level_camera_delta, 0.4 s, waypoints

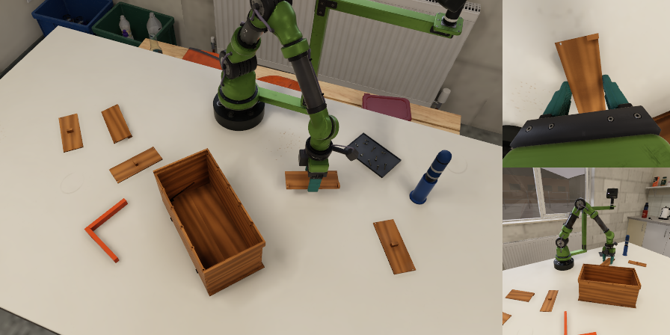R 180 962 645, 0 100 0, 1 0 -100, 59. Camera 1014, 1 82 58, 100 -1 0

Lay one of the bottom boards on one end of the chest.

R454373455501482500495
